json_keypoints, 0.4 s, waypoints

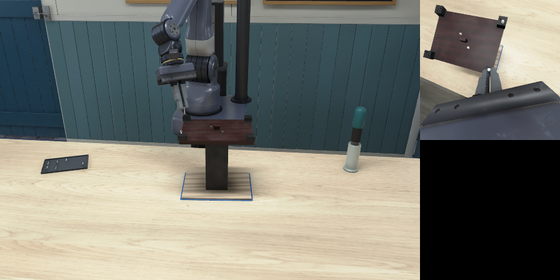R 418 -7 239, 39 26 -88, 57 -82 1, 6. Base. Camera 1507 201 649, -90 -10 -43, -11 99 -1
{"arm": {"points": [371.3, -38.3, 345.1, 410.9, 4.2, 239.3, 425.9, -17.3, 239.5]}, "base": [0.0, 0.0, 0.000]}

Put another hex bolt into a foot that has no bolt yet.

{"arm": {"points": [371.1, -37.8, 342.0, 412.7, 2.3, 236.4, 424.3, -14.3, 236.6]}, "base": [0.0, 0.1, 0.000]}
